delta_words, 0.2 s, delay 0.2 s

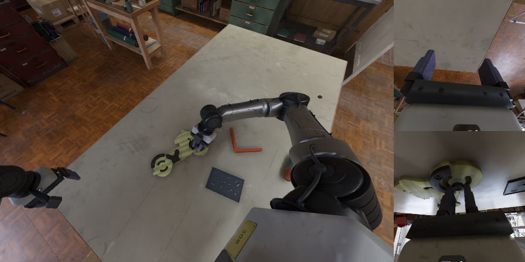R 7 584 233, -27 91 -32, 77 0 -64, 21. L -474 501 42, 0 100 0, -60 0 -80, 91. Base. Head -45 62. Camera 620, 0 88 47, 100 0 0

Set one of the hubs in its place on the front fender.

R left 1 down 6 close 12 L tipaway 0 B500500500 E501500
